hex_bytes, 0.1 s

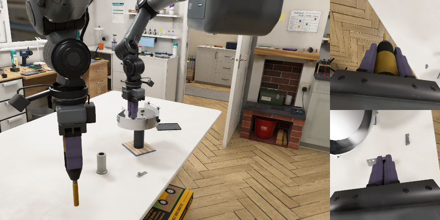R -115 414 1096, 0 100 0, 76 0 -65, 7. L -173 289 497, 1 100 0, -37 0 93, 36. Base. Camera 652, 2 33 94, 100 -6 0

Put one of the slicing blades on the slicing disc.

8BE74E7E18067FC852FEB800800800800800800B55800800800
